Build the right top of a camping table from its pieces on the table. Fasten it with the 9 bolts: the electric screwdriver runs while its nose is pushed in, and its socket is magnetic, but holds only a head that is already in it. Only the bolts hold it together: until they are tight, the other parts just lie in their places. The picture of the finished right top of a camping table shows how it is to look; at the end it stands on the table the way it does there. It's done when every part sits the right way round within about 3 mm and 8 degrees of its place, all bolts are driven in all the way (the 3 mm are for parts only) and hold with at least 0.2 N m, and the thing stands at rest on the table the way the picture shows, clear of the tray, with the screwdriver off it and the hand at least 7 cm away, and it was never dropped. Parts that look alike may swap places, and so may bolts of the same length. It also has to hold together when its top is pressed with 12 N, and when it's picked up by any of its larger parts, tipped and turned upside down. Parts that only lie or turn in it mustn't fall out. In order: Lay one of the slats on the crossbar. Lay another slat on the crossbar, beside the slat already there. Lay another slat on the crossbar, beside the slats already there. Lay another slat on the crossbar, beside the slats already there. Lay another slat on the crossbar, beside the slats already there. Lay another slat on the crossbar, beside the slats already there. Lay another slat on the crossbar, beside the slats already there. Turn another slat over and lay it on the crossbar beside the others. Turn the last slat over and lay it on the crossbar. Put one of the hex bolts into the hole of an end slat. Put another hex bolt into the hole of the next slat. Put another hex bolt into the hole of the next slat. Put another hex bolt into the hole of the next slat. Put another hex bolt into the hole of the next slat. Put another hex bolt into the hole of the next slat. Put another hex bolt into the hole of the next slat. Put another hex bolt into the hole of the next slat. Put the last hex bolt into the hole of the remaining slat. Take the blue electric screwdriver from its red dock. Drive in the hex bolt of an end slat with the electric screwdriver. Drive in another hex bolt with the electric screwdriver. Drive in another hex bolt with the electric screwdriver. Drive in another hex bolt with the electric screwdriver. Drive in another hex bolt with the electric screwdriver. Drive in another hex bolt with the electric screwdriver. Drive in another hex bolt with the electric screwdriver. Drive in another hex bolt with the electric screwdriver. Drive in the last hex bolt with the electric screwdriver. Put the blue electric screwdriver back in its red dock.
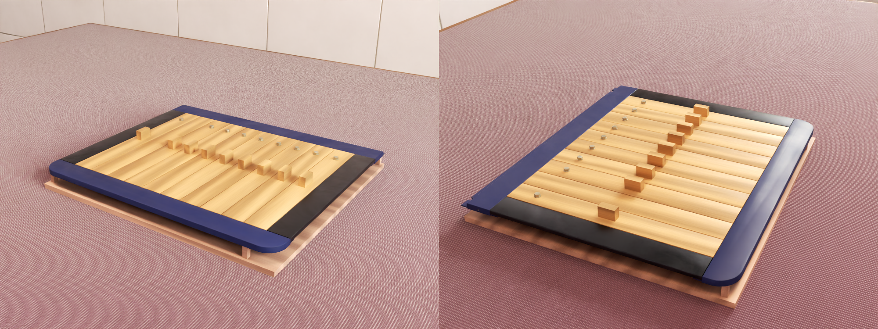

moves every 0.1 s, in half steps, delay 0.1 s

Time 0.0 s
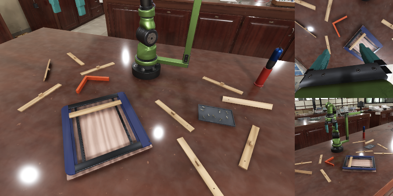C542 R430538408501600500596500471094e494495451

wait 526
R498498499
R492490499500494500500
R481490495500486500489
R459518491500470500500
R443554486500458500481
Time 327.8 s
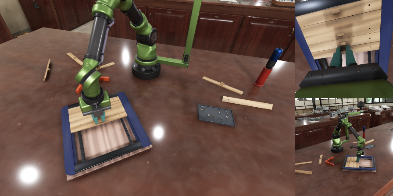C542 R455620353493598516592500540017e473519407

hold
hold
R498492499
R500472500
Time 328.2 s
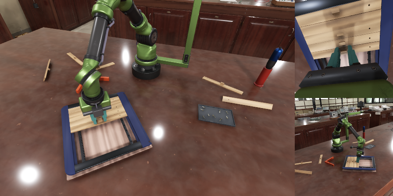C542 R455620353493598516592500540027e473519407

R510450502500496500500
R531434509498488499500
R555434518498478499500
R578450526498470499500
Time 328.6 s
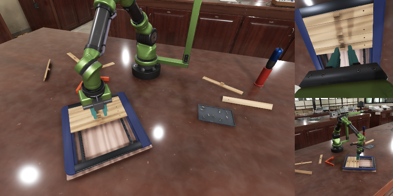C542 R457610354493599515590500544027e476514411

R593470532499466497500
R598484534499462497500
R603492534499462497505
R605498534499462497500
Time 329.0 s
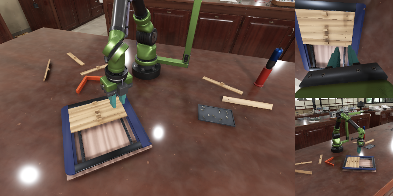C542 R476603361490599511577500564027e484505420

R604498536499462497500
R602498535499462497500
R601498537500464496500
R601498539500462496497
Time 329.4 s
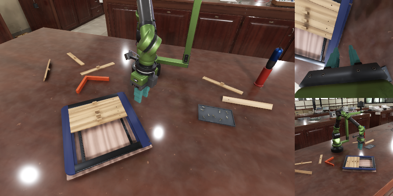C542 R497602368489599507555500583032e492501427

R602498542500462496500
R601498544500462496500
R599500545499462497500
R599500545500462496500
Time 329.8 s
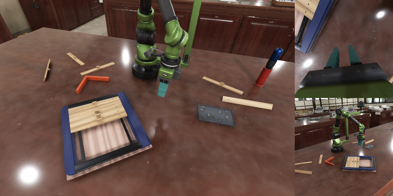C542 R519602377490599504530500595029e498499432

R599502545500462496500
R597504544500462496500
R594504545501462496500
R595500548501464496504
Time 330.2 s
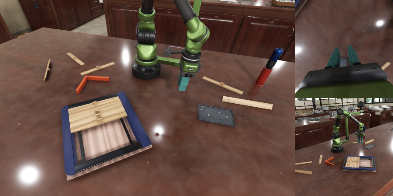C542 R540602386492600500502500600029e502499432

R594500552501462496500
R591500555500462496500
R590502557501462496500
R592502557501462496500e532518465
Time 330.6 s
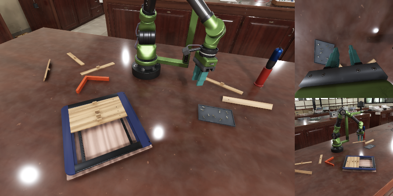C542 R559603397494600499474500597033e507500429

R592502557501462496500
R592502557501462496500
R592502557501462496500
R590504557503462497503
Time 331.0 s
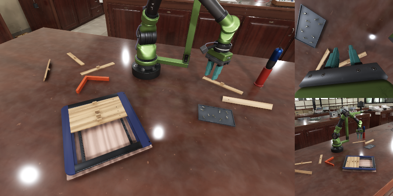C542 R579603409496600498448500586033e516504422

R586512555503464497500
R581522553503468497500
R563530542501474496496
R536534524501486496500
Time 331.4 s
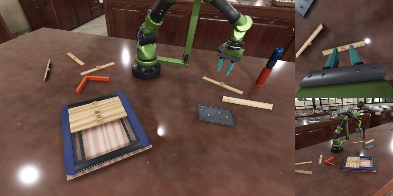C542 R597605421498600500428499569036e530512417

R512530507501494498500
R502516501
hold
hold
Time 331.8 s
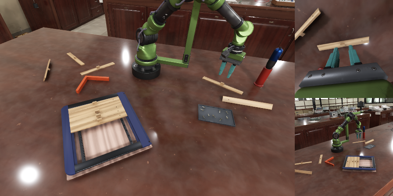C542 R602611424499600500423499564032e535516415

hold
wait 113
R500502500
R503516499
R505534498
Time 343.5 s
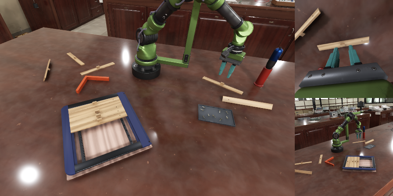C542 R602611424499600500423499564032e535516415

R505546498500502500500
R505552498
R504546500
R503536499e514524484
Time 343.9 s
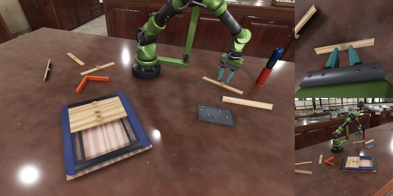C542 R603620424499600500424499565032e539520413

R502522501
hold
hold
R500498500500500500468
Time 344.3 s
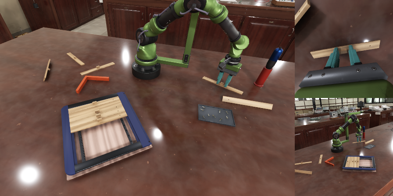C542 R603625424499600500424499565032e541523411

hold
hold
hold
hold
hold
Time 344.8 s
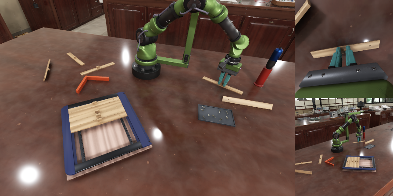C542 R603625424499600500424499565017e541523411

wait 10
R500492500
R500472500
R497448497500502500500
R488428487500506500500
R471424474500514500500
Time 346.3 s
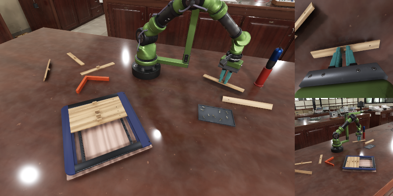C542 R603619424499600500424500565017e539520412

R448436457500522500500
R431452445500530500500
R421470437499534502500
R415484435501536503500
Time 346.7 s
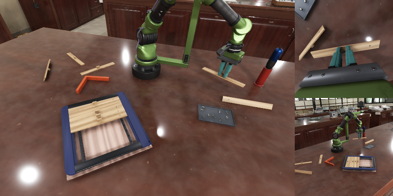C542 R593606415500600500435500576017e525511416

R415494435501538503500e439478510
R417498435500538500500
R416500437500536500500
R415500435499536502500
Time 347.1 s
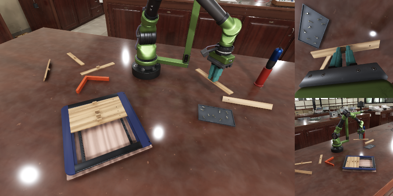C542 R576603402500600501458499591017e512505419

R413498434499538502500
R413498436499538502500
R413498436500536500500
R412500438500536500500
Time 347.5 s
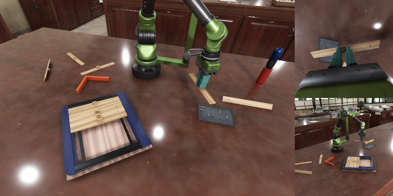C542 R557603388499600500484499599017e503502423

R408502438499538502500
R404502443499538502500
R404500448500538500500
R405498452500538500500
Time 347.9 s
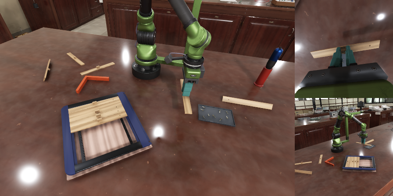C542 R538603375499600501512499599017e497502424

R401498457499536502500
R399500461499536502500
R399502463500538500500
R401500463500538500500
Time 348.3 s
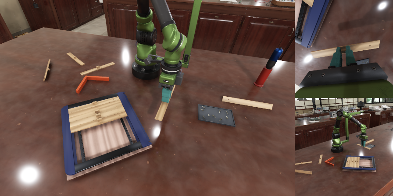C542 R517603366500600501538499593017e492502425

R401500463499536502500
R400500465499536502500
R398500469500538500500
R398502469500538500500
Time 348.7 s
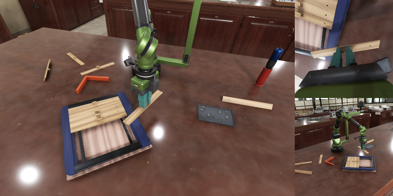C542 R496603358500600501562499579017e486504423

R400506470500536500500
R400512470499536502500e458526476
R400518470499536502500
R408528473500534500500
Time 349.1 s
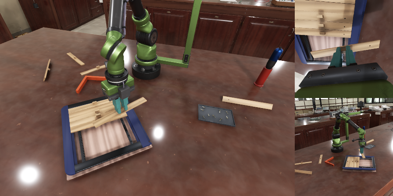C542 R474604352500600501581499559017e478508419

R425544477500526500500
R449554483499518502500
R476550491
R495534496
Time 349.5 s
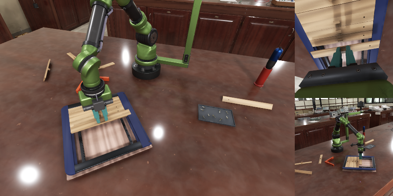C542 R458613347500600501591499542017e470516412

R500516500500500500500
hold
hold
hold
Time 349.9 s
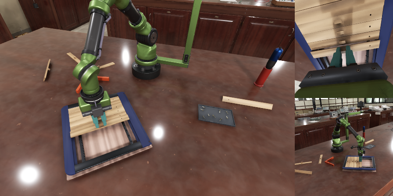C542 R458617347500600501591499541017e469518410

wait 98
R502502501500500496500
R502504501
R500506500501502496500
R500506500501500496500
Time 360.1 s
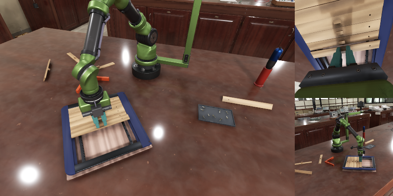C542 R458618347502600501591498541017e468518410

hold
R498500499
hold
R498500499
R498502499499500502500
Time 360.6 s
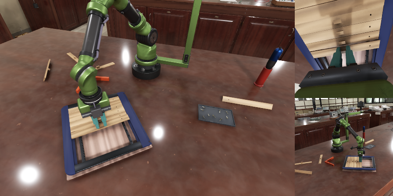C542 R458619347504600502591496541017e468519410

R498504499499500504500
R500504500499500504500
R500504500499500504500
R500504500
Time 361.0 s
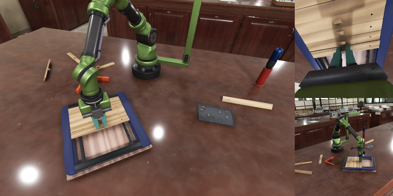C542 R458619346501600501591498541017e468518410

hold
R499502502
hold
hold
hold
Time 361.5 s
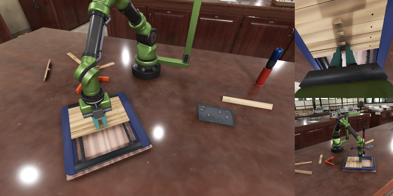C542 R458620347500600500591499541017e469518410

hold
R500502500
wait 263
R500502500500500500515
R500502500500500500510
hold
hold
R500490500
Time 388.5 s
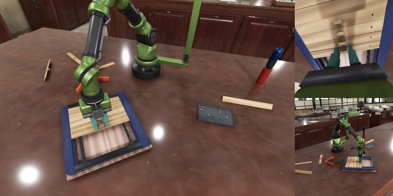C542 R457620347501600501591499541030e468518410

R502470501
R498450512
R489436534500498500500
R482438561500496500500
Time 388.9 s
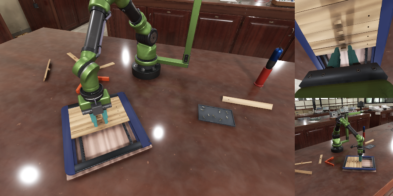C542 R457614348501600500591499541027e470516412

R476454583500494500504
R473472597500494500500
R471486607502494501500
R473494609503492499500
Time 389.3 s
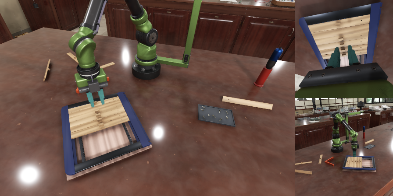C542 R453604364500600500590500544027e473506427

R474496606501492498505
R475496604500492500500
R475496604502494501500
R475498604502494501500
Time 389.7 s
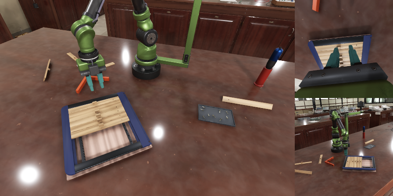C542 R447603386501600500587499549032e480499440

R472500605500494500500
R472500605500492500500
R472502605502492501503
R472502605502492501500
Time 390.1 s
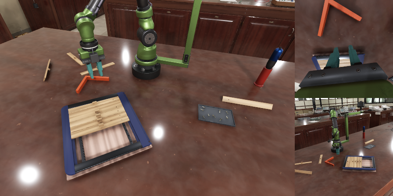C542 R442603409501600499585500553032e487496448

R470502606502492501500
R470500606502492501500
R472500605502494501497
R473502603500494500497
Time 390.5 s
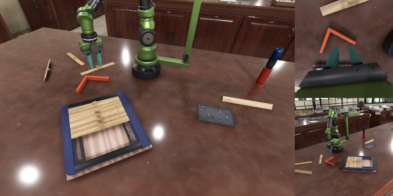C542 R435603431500600500582500558035e491496452

R473506603500492500500
R474514599503492499500e474504497
R476524589503494499500
R478532571502494501500
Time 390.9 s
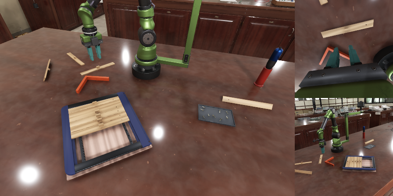C542 R430605452501600499579500561032e488496454

R489536541e458510482
R495530513
R497516501
R500506500
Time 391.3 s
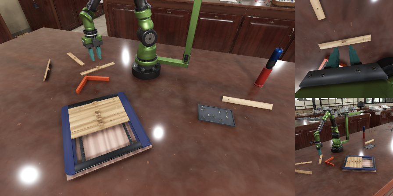C542 R427611462501600499577500564032e480498451

hold
hold
hold
hold
hold
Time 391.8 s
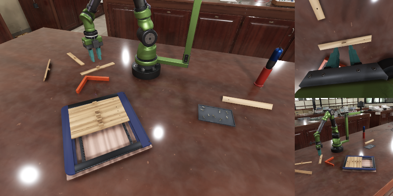C542 R427612462501600499577500563032e479498450

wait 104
R500514500
R498530499
R500544500
R501550503
R500544504
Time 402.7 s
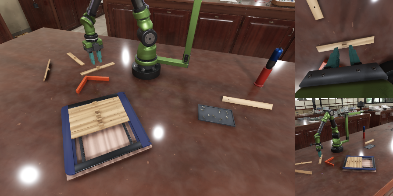C542 R427618461501600499577500563032e474500449

R499534502
R500520500
R500508500
hold
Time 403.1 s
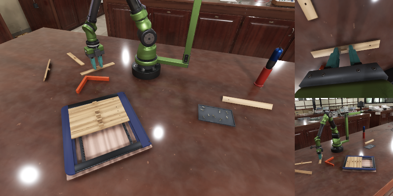C542 R427625462501600499577500563032e467503449

R500500500500500500468
hold
hold
hold
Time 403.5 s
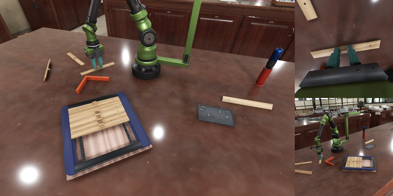C542 R427625462501600499577500563022e467503449

hold
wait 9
R500490500
R502472501
R499448497
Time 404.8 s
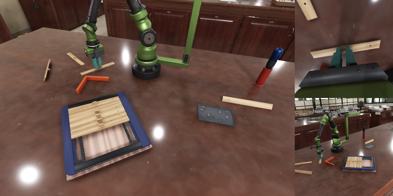C542 R427625462501600499577500563017e468502449

R494426487
R485418471500502500500
R474428448500504500500
R463448427501504498500
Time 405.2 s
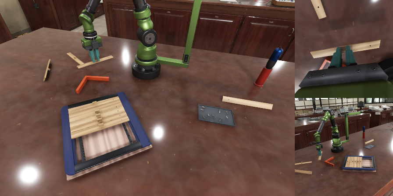C542 R426611459500600499578500563017e480498450

R455470415501504498500
R453488408500506500500
R457498403499506502500
R466502400499506502500
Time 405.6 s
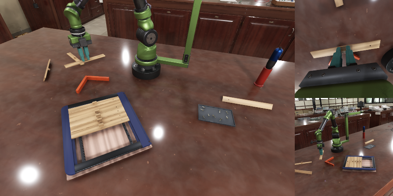C542 R417603442501600500580499560017e479499445

R478502398498506499500
R491502397498506499500
R508500396500506500500
R526498401499506502500
